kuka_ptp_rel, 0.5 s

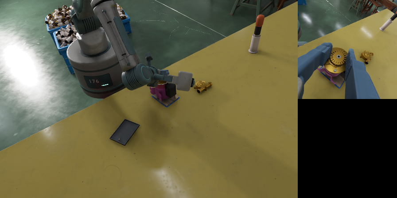R joints -29 43 97 43 82 28, 355 376 139, -73 37 -58, 41 91 7, 38. Torso joints 109. Base. Camera 1142 394 781, -70 -10 -71, -1 99 -13

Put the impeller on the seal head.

PTP_REL {A1 -0.05, A2 0.42, A3 0.00, A4 0.08, A5 -0.32, A6 -0.26}
GRIP(32.7)
